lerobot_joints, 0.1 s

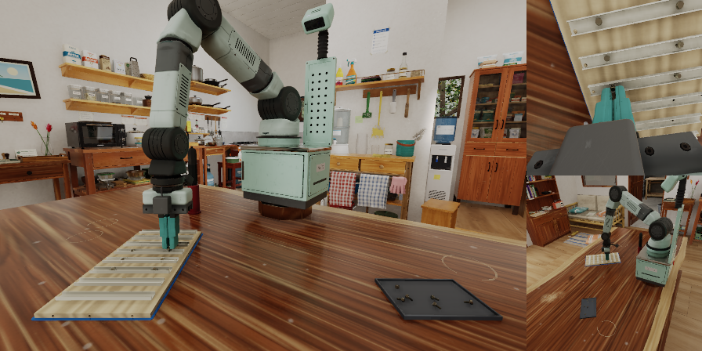R joints 11 55 8 112 -25 13 -17, 435 -59 30, 3 2 -100, 57 -82 0, 5. Camera 739 405 270, -82 -55 -16, -56 83 1
{"j1.pos": 10.7, "j2.pos": 55.1, "j3.pos": 7.8, "j4.pos": 112.3, "j5.pos": -25.0, "j6.pos": 12.6, "j7.pos": -16.8, "grip.pos": 6}

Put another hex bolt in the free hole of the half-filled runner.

{"j1.pos": 10.5, "j2.pos": 55.2, "j3.pos": 7.7, "j4.pos": 112.2, "j5.pos": -25.0, "j6.pos": 12.5, "j7.pos": -16.7, "grip.pos": 5}
